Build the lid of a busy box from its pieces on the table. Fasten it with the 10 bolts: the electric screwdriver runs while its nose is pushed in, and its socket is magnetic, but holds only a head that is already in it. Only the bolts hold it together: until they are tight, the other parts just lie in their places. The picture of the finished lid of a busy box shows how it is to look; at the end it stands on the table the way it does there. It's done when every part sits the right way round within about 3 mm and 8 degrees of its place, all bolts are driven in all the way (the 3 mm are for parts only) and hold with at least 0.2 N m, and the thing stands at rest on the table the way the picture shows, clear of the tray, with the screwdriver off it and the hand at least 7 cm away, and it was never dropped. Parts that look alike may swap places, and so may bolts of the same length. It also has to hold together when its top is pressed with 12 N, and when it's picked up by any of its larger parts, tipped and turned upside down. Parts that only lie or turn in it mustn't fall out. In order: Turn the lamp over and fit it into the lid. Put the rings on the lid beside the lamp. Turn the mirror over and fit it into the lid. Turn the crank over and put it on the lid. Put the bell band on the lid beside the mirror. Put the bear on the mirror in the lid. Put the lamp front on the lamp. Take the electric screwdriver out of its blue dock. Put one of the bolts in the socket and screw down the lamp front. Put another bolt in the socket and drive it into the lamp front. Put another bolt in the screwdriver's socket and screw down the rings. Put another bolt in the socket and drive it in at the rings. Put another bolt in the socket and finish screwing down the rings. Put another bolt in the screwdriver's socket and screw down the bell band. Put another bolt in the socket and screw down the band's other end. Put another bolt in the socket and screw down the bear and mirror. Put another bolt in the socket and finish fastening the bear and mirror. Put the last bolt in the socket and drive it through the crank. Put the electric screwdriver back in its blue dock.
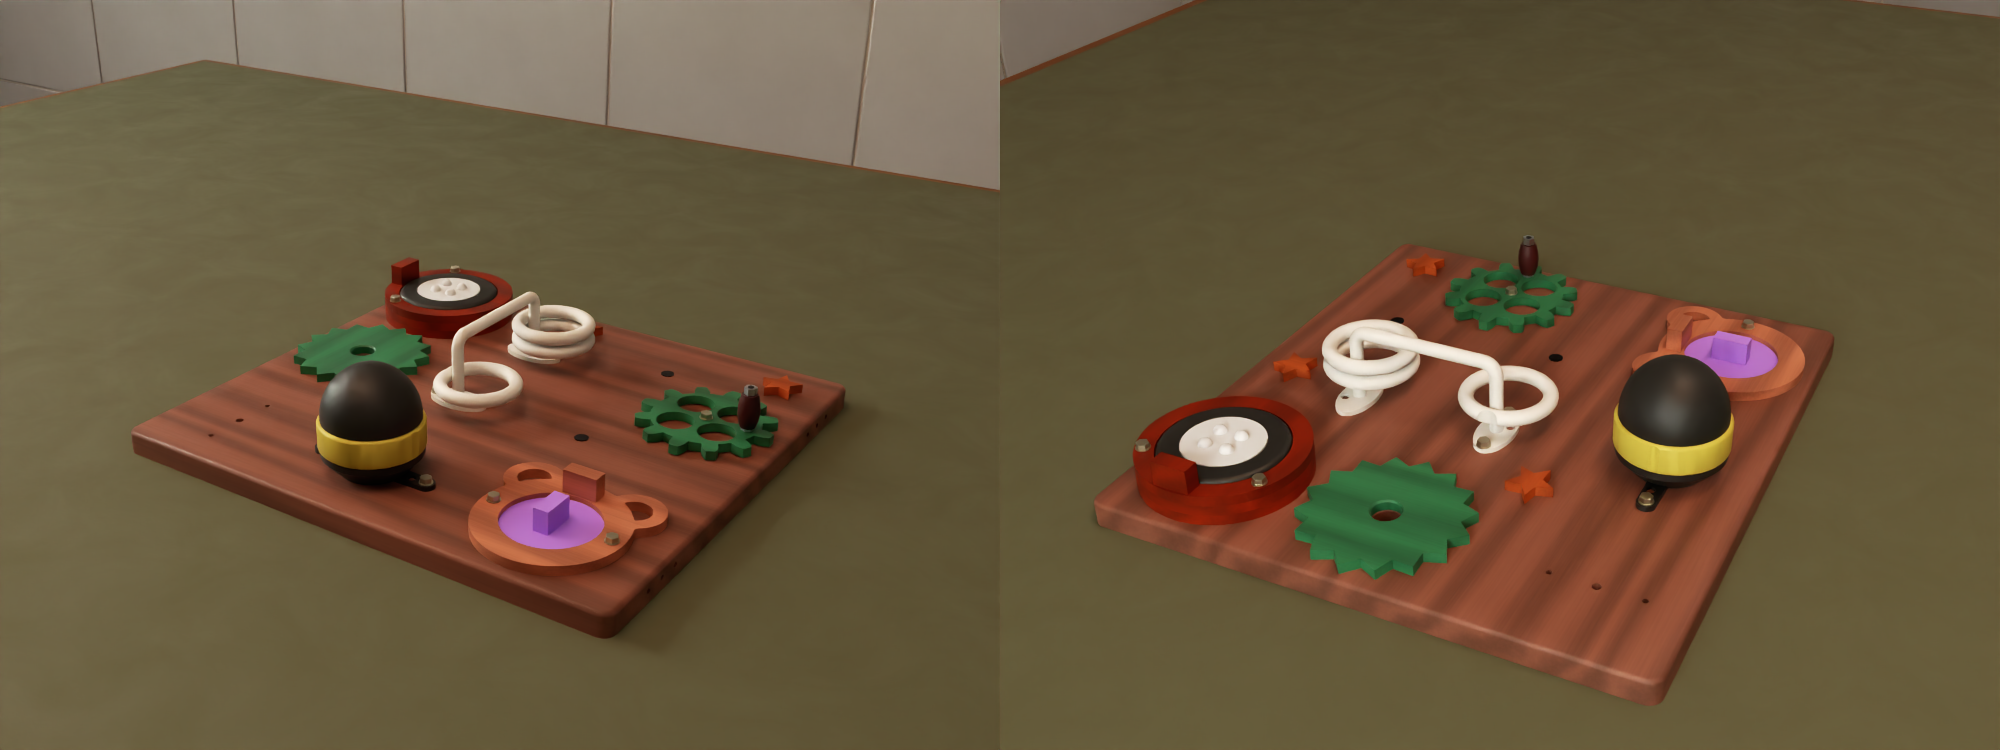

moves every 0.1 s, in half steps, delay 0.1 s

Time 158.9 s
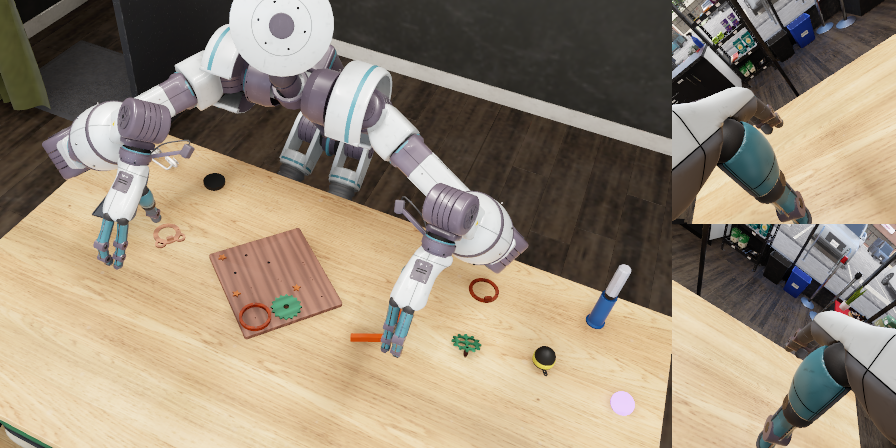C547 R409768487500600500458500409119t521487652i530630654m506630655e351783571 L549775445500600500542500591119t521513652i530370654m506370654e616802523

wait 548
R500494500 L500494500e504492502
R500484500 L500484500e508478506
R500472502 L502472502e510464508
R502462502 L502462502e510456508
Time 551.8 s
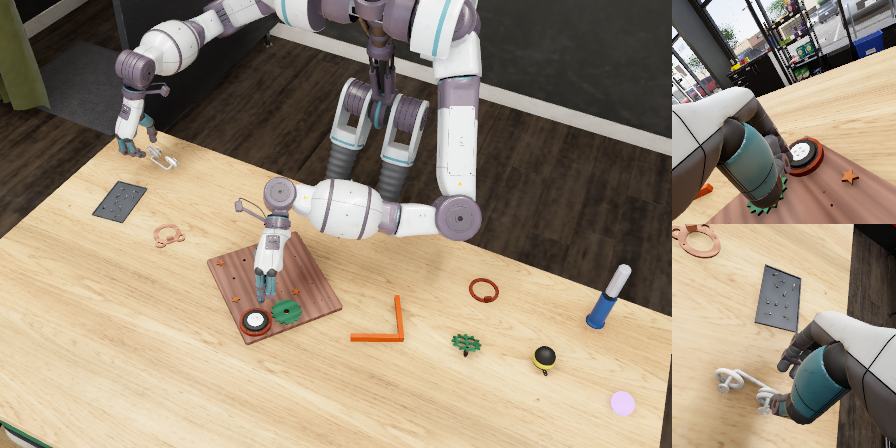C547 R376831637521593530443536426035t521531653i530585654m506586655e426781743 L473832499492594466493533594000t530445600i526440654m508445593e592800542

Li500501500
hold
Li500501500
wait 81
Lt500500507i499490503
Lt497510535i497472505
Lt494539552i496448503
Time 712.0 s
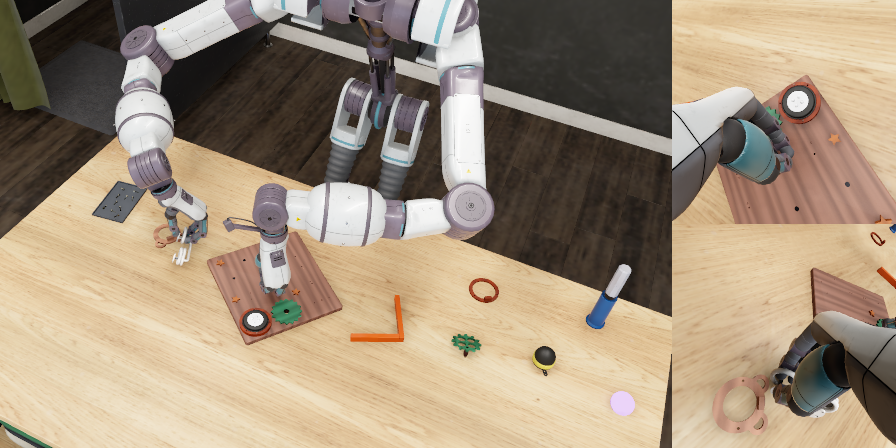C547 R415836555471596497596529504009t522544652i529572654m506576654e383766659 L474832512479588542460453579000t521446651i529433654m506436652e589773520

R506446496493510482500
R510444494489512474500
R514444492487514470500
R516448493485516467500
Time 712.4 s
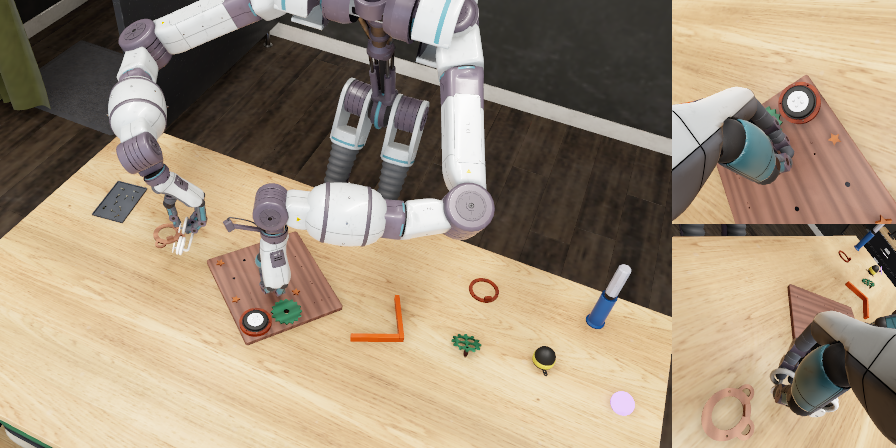C547 R418824553487599492599512494009t522544652i529572654m506576654e381762664 L474832512479588542460453579000t521446651i529433654m506436652e590773520

R520452491483516467500 L500496500t502490496i500509497m500501500
R524458487481516469500 L500490500502498504500t501500499i500501499m500495501
R529460485481516471500 L498476500506498510500t500513501i500491500m500489501
R535462485479516471500 L498462500509498516500t500518502i500487501m500486502
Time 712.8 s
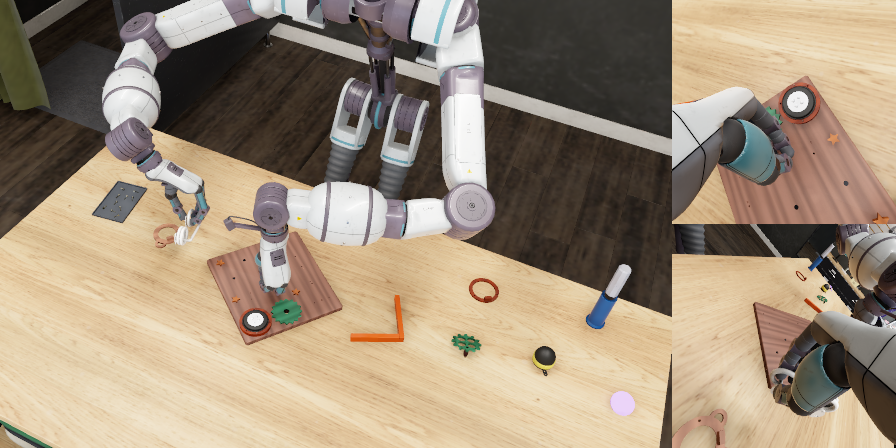C547 R423814550507598480598490483009t522544652i529572654m506576654e381762672 L474829512476587543461451578000t521449651i530431654m506430653e591773520

R539464483477516471500e505504540 L496446500513496520500t500515502m500489501
R539468483477516471500 L492434500515494525500
R541472483475516471500 L490428500517494529500i500498500
R543476483475516473500 L492428500517494531500e540498503
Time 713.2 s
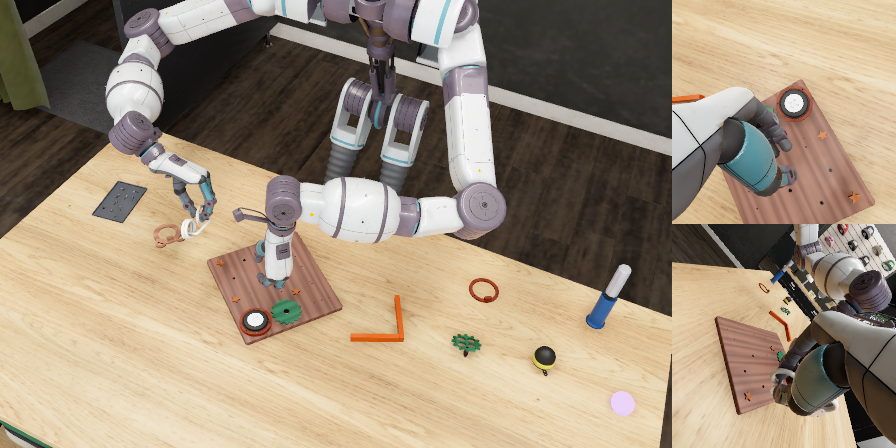C547 R431808547520592466593471476009t522544652i529572654m506576654e381763677 L472818512463579549466440572023t521464653i530420655m506420654e596772520

R545474482475516473500 L490428502517494531500
R545470480475516473500 L490426502517494531500
R547472482475516473500 L488430504517494531500
R547472482475516473500 L488430502517494531500
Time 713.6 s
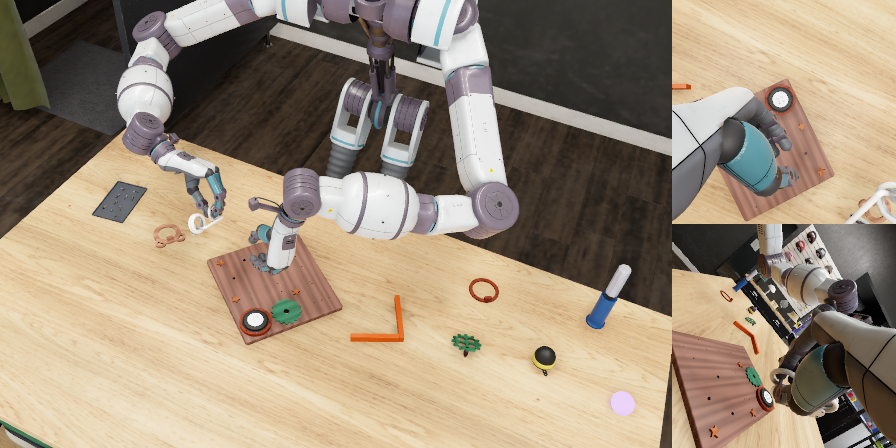C547 R440801542531580448582450473009t522544652i529572654m506576654e385769684 L469803513446563555478426563024t521464653i530420655m506419654e603772521

R547474480475514473500e539558519 L488434502517494531500
R543476479477514475500 L488440502517496529500
R537478481479512479500 L488448500515496525500e516506509
R531482485483510483500 L490456500511496520500
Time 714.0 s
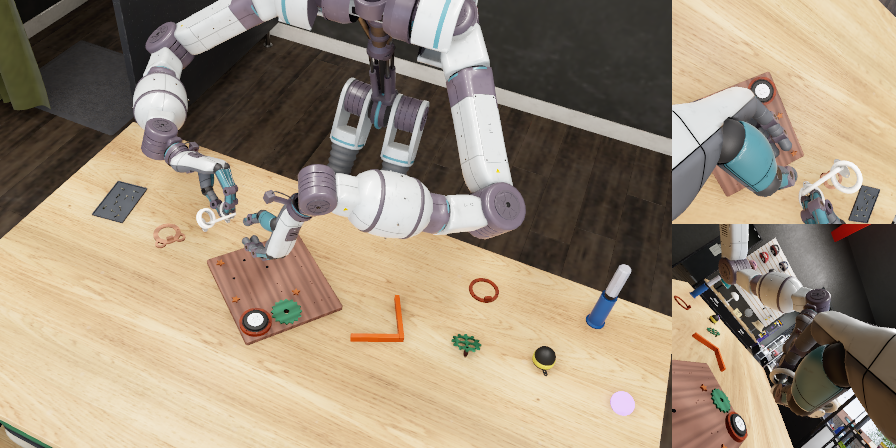C547 R449795538538564434569432474009t522544652i529572654m506576654e392779688 L466788514432544559492416554024t521464653i530420655m506419654e607775524

R520488489488508488500 L492468502510496514500
R514492494492506490500 L496480502506498510500
R508494496 L496488500504500506500
R504498498496502498500
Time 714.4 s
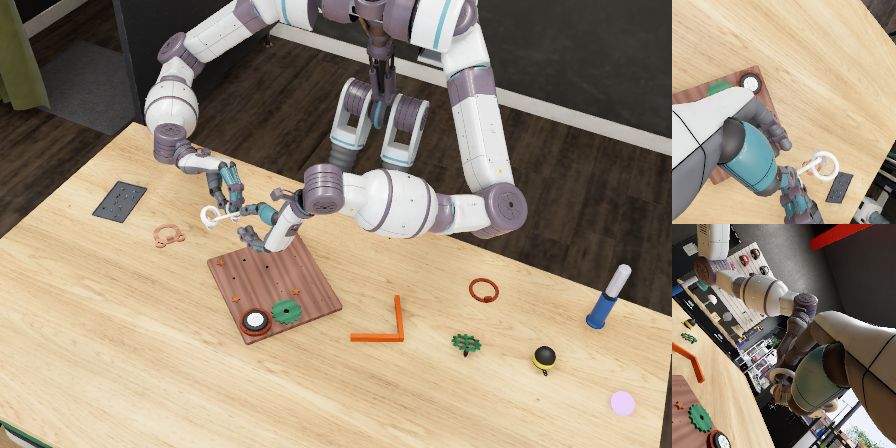C547 R453792535540555427561425476009t522544652i529572654m506576654e400789689 L464782514427535560499413549024t521464653i530420655m506419654e609776525

L500500498
hold
hold
hold
hold
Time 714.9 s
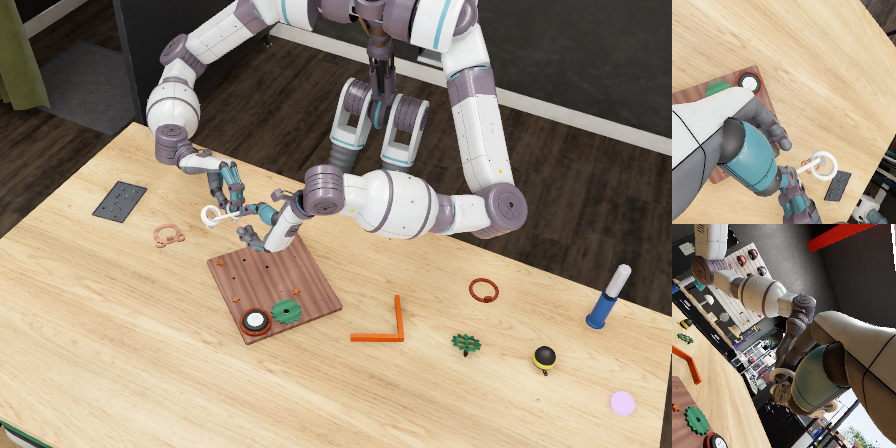C547 R454792535540555426561424477009t522544652i529572654m506576654e401790689 L464782514428534560499413549024t521464653i530420655m506419654e609776525

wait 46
Ri501494497
hold
Ri501494498
hold
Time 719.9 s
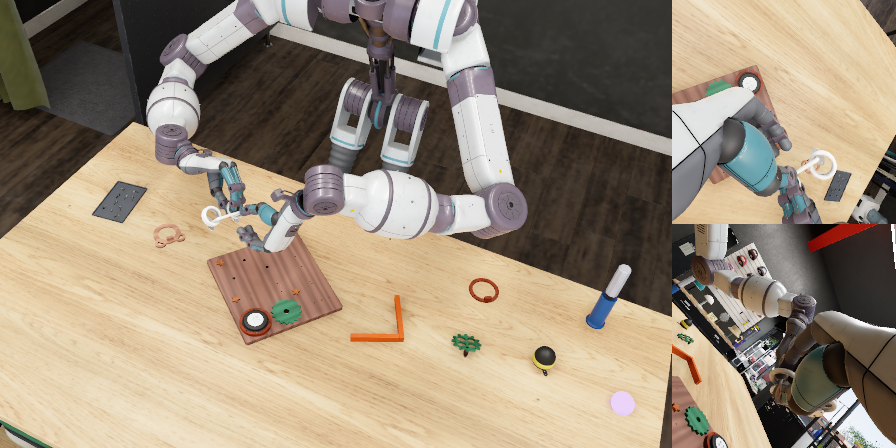C547 R454792535540555426561424477009t522544652i530572653m506576654e401790689 L464782514428534560499413549024t521464653i530420655m506419654e609776525

hold
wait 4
Rt501511496
hold
hold
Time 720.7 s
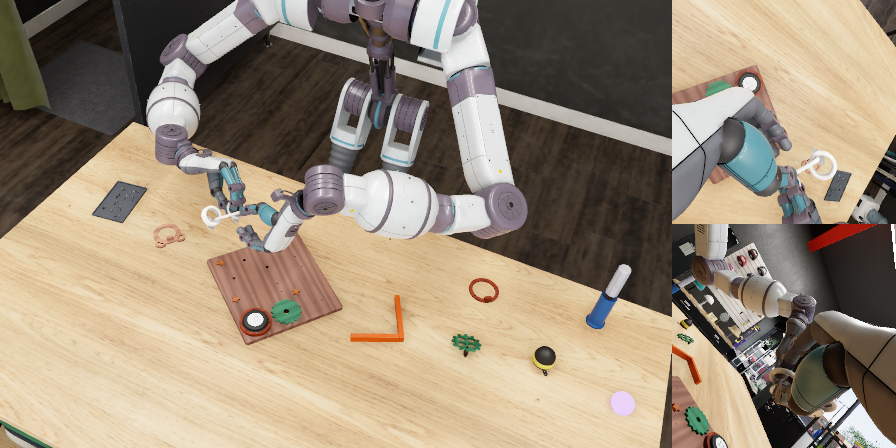C547 R454792535540555426561424477009t522544652i530572654m506576654e401790689 L464782514428534560499413549024t521464653i530420655m506419654e609776525

hold
Rt501511497
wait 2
Ri500495498
hold
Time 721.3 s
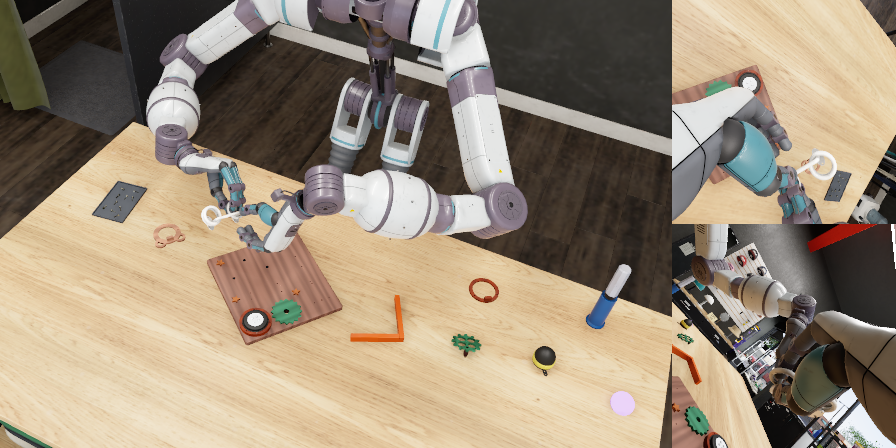C547 R454792535540555426561424477009t522544652i530572654m506576654e401790689 L464782514428534560499413549024t521464653i530420655m506419654e609776525

hold
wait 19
Rt502511496
hold
hold
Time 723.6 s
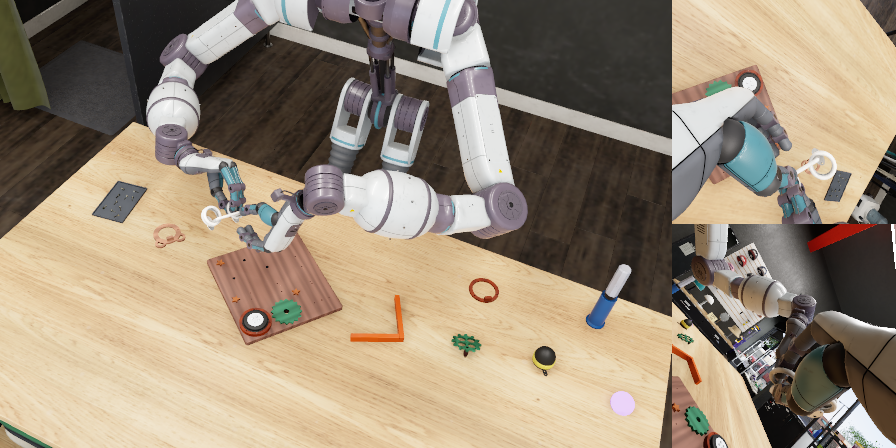C547 R454792535540555426561424477009t522544652i530572653m506576654e401790689 L464782514428534560499413549024t521464653i530420655m506419654e609776525

Rt500511497m500495498
L498500504
L494502506
L486502512498498498500
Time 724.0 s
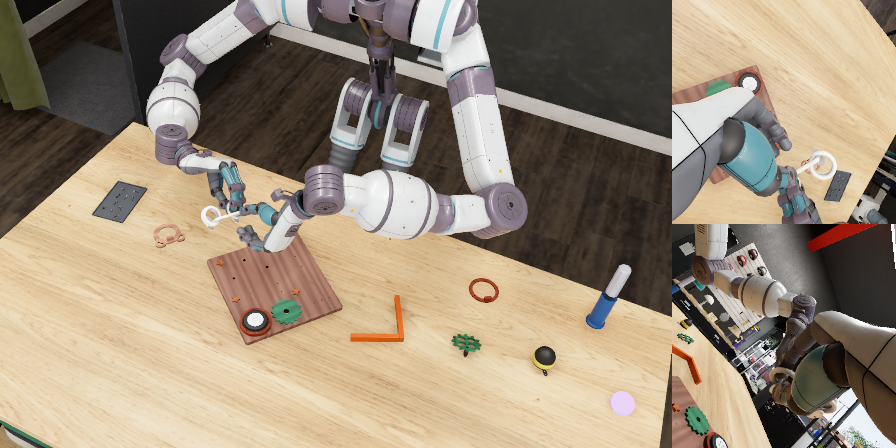C547 R454792535540555426561424477009t523545652i530572654m506576654e401790689 L464782514428534560499413549024t521464653i530420655m506419654e609776525

L479504517498498494500
L475504523498498494500
L473506523498500494500
L473508521498500496500
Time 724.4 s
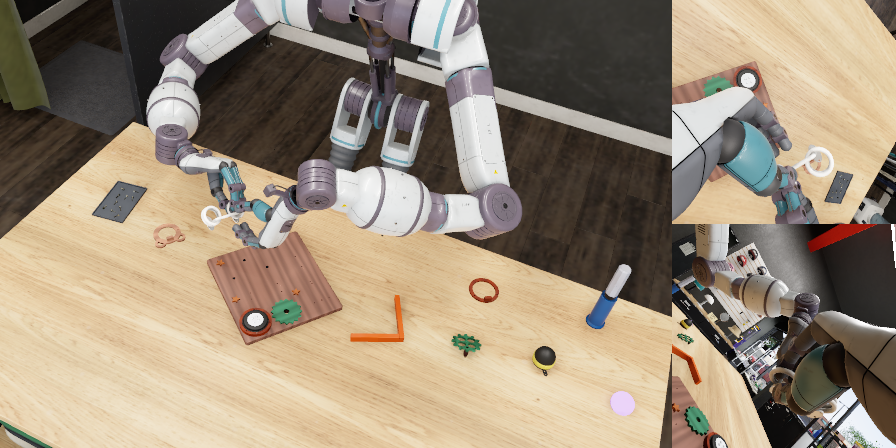C547 R454792535540555426561424477009t523545652i530572654m506576654e401790689 L460783518428537559495413549024t521464653i530420655m506419654e604776524

L471510521
L477512519
L486508512
L494504506
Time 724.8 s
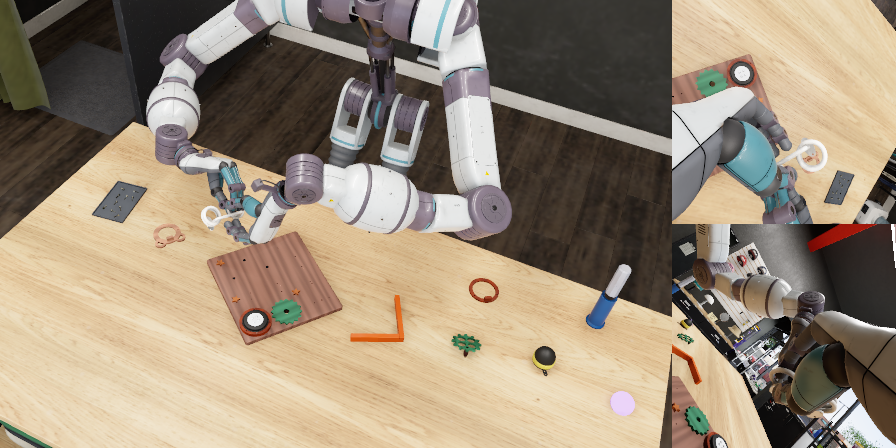C547 R453792535540555426561424477009t523545652i530572654m506576654e401790689 L455785521429538559494414550024t521464653i530420655m506419654e599778524

L496502504
hold
hold
Lt500498500i500502500m500501500
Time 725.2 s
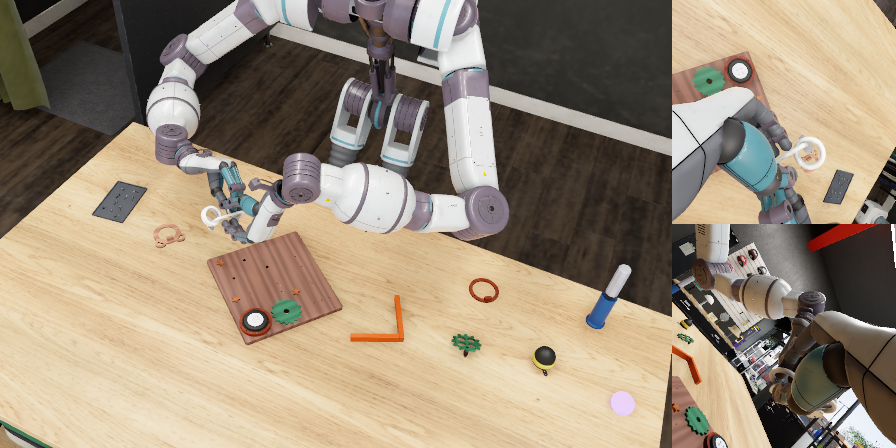C547 R454792535540555426561424477009t523545652i530572654m506576654e401790689 L454785522429538558494414550024t521464653i530420655m506419654e599778524

Lt500495500i500505500m500504500
hold
Lt500499500i500502500m499500500
Lt500494498i500505498m500501499
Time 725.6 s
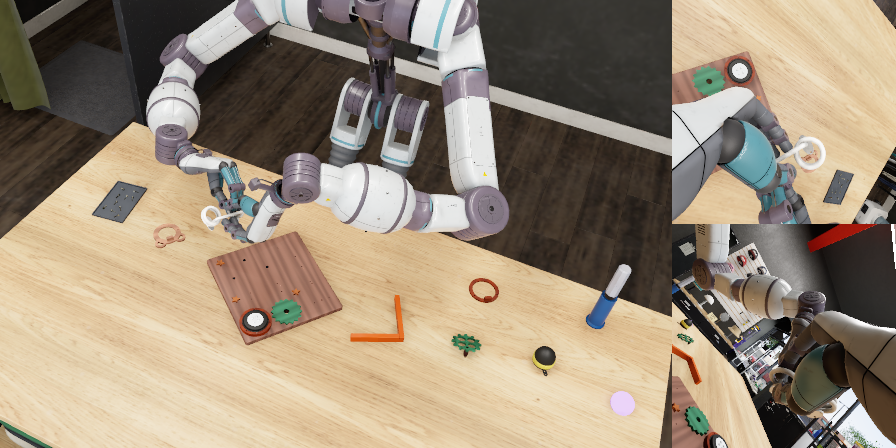C547 R454792535540555426561424477009t523545652i530572654m506576654e401790689 L454785522429538558494414550016t521460653i530424655m506423654e599778524

Rt499511496 Lt501488497i500509498m500504499
Lt501487497i500508498
Lt501489497i500507498m500504499
Lt501490497i499508497
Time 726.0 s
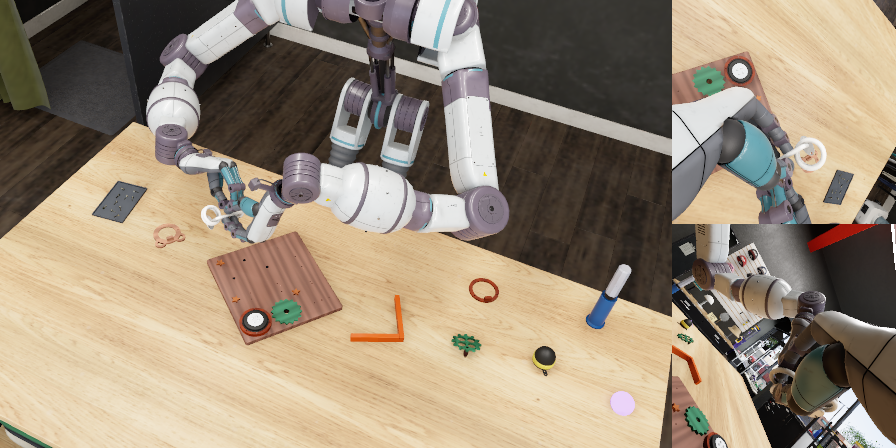C547 R454792535540554426561424477009t522545652i530572654m506576654e401790689 L454785522429538558494414550003t522451651i530429654m506426653e599778524

Lt501489496i499510496m500504499
Rt501511497
Li500511496
Rm500494498 Lt501489496
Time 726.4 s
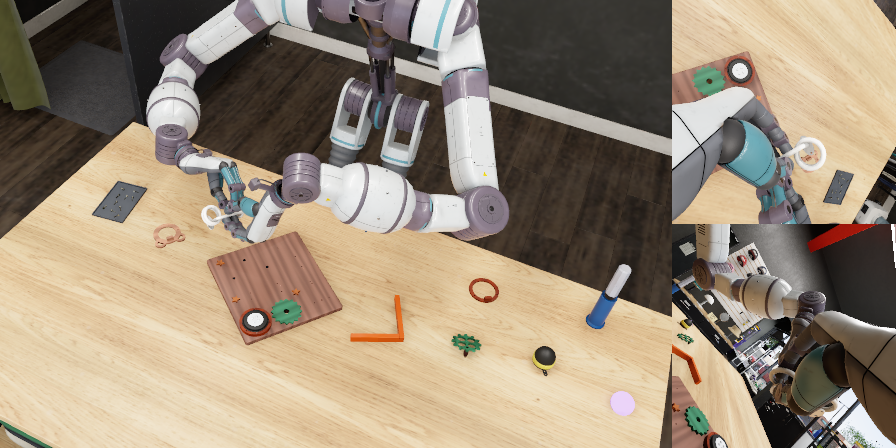C547 R454792535539555426561424477009t522545652i530572654m506576654e401790689 L454785522429538558494414550001t522451651i529430653m506429653e599778524

hold
hold
hold
hold
hold
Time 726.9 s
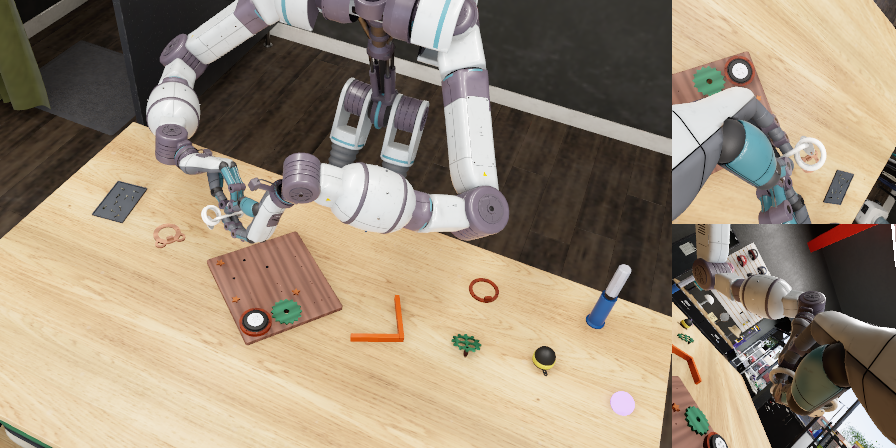C547 R454792535539554426561424477009t522545652i530572654m506576654e401790689 L454785522429539558494414550001t522451651i530430653m506429653e599778524

hold
hold
hold
hold
hold
hold
Lm500503499
hold
hold
hold
hold
hold
hold
hold
hold
hold
hold
hold
hold
hold
hold
hold
Rt501511496
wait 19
Ri499495499m500493497
hold
hold
hold
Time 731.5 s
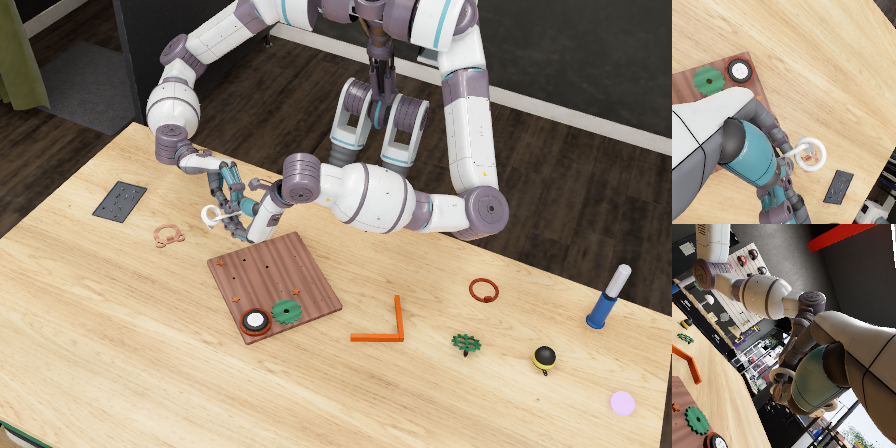C547 R454792535540554426561424477009t522545652i529572654m506576654e401790689 L454785522429538558494414550001t522451651i530430653m506429653e599778524

hold
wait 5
Rt500510497
hold
hold
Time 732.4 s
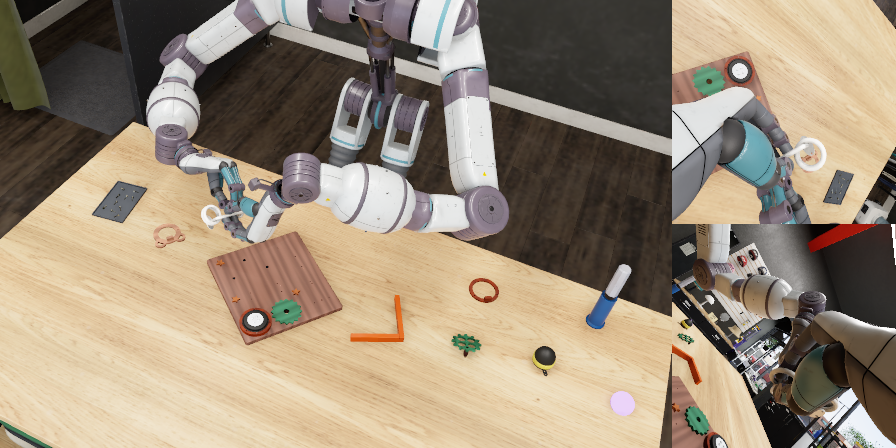C547 R454792535540555426561424477009t522545652i529572654m506576654e401790689 L454785522429539558494414550001t522451651i530430653m506429653e599778524

hold
Li500510497
hold
Lm501504498
Li499511496
hold
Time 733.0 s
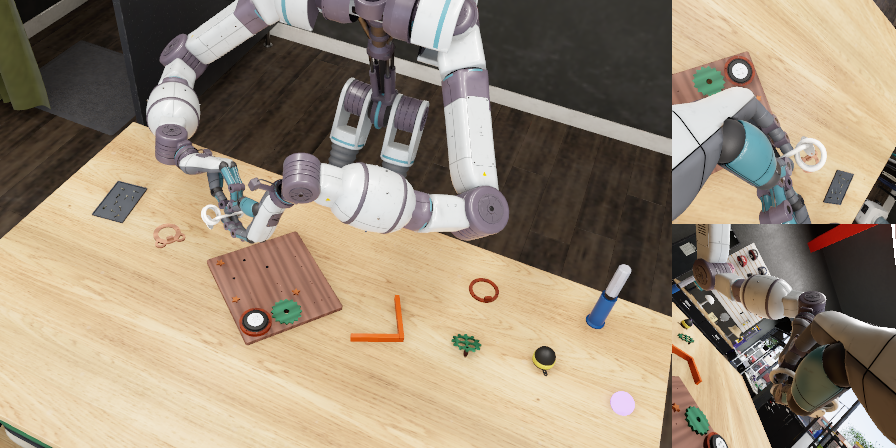C547 R454792535540555426561424477009t522545652i529572654m506576654e401790689 L454785522429538558494414550001t522451651i530430654m506429653e599778524

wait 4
Rt500506498i500497499m500497499
Rt500501500i500499500m500499500
Rt500499500i500501500m500501500
hold
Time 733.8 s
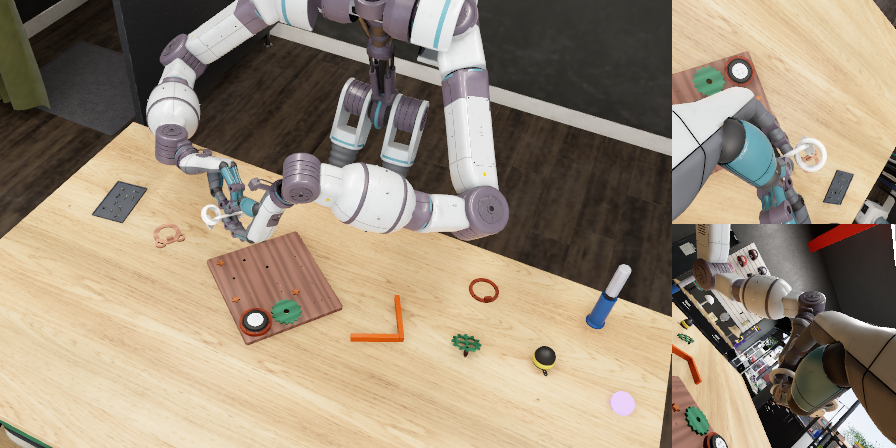C547 R454792535540554426561424477011t522543652i529572654m506577654e401790689 L454785522429539558494414550001t522451651i529430654m506429653e599778524

Rt500499500i500501500m500501500
Ri500502500m500501500
Rt500496500i500505500m500504500
Rt500492500i500511500m500508499
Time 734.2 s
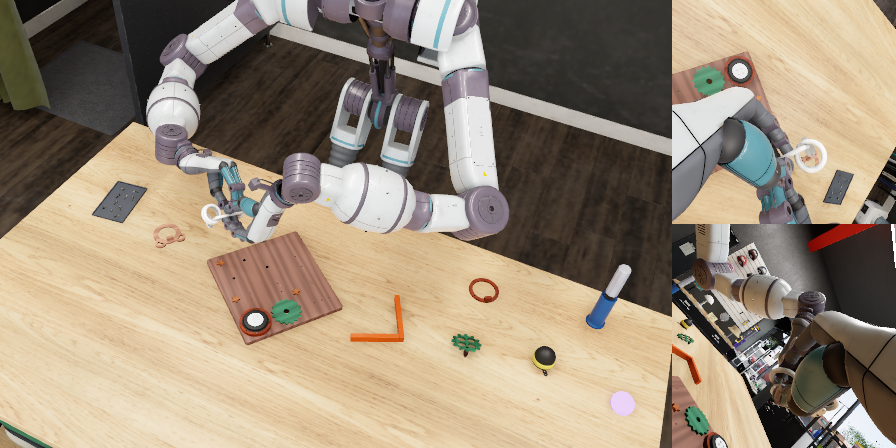C547 R454792535540554426561424477014t521542652i529574654m506579655e401790689 L454785522429538558494414550001t522451651i529431654m506429653e599778524

Rt500492501i500508501m500506500
Rm500502500
Rt500497500m500499500
Rt500498500m500498500
hold
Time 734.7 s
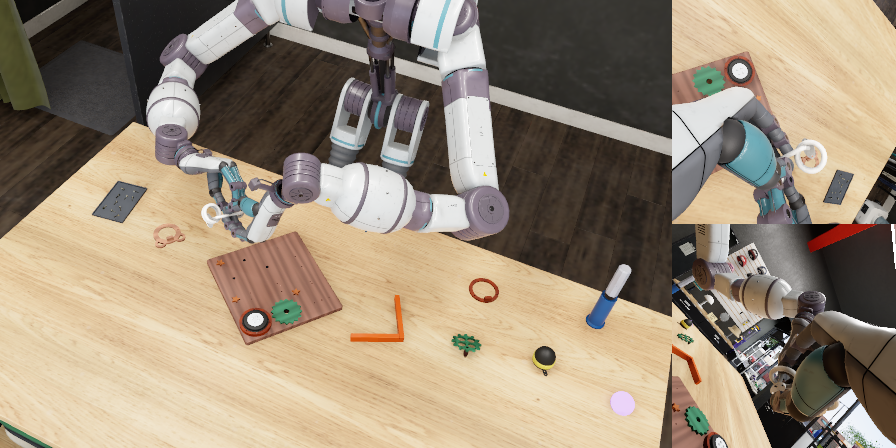C547 R454792535540554426561424477030t521533653i529583655m506583654e401790689 L454785522429538558494414550001t522451651i529431654m506429653e599778524

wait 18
Lt502489497
hold
Lt502488496
hold
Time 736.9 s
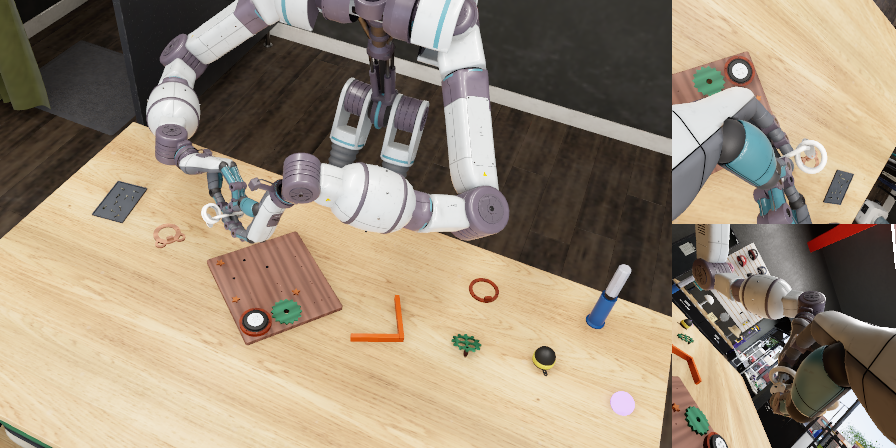C547 R454792535540554426561424477030t521533653i529583655m506583654e401790689 L454785522429538558494414550001t522451652i529431654m506429653e599778524

hold
hold
Lm499504499
hold
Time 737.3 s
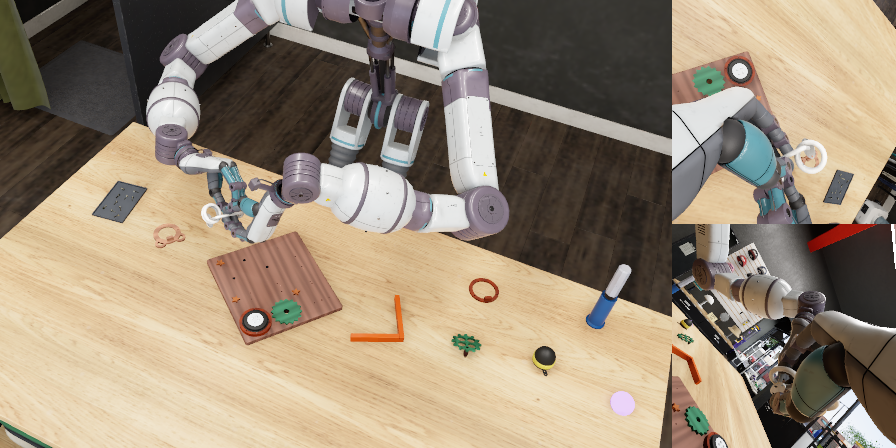C547 R454792535540554426561424477030t521533653i529583655m506583654e401790689 L454785522429538558494414550001t522451652i529431654m506429653e599778524

hold
Li500511496
Ri501500499
hold
hold
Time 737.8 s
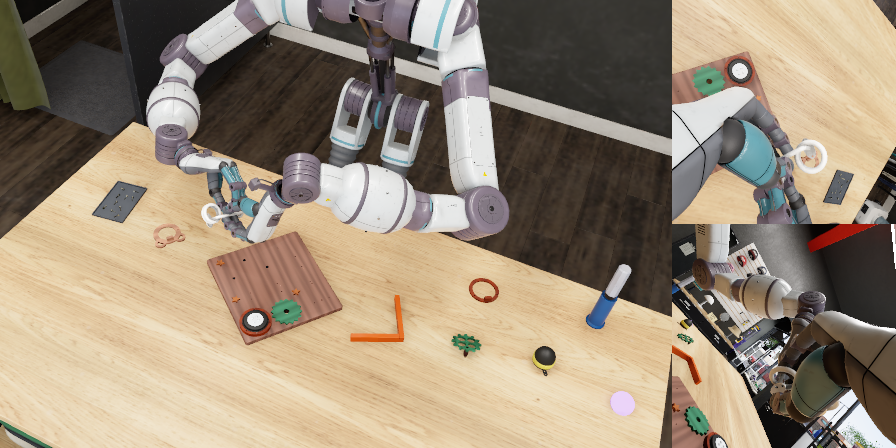C547 R454792535540554426561424477030t521533653i530583654m506583654e401790689 L454785522429538558494414550001t522451652i530431654m505429653e599778524

hold
Lm501504498
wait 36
Lt503488496
hold
hold
